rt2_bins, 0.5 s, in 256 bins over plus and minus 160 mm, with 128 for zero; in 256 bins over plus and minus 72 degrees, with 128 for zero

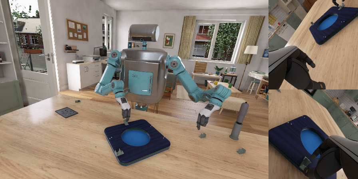R 431 -1 61, 1 2 -100, 68 73 2, 15, tips 15 25 124, 15 68 125, 7 44 65. L 390 448 98, 0 0 -100, -81 59 0, 30, tips 15 -15 125, 16 -76 126, 6 -44 74. Base. Camera 1134 258 497, -91 -28 -30, -31 95 7

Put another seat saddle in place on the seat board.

0 135 70 153 127 128 113 198 128 126 128 128 131 128 127 128 132 95 152 99 128 127 102 255 130 103 121 131 152 119 128 128 125 128 128 128
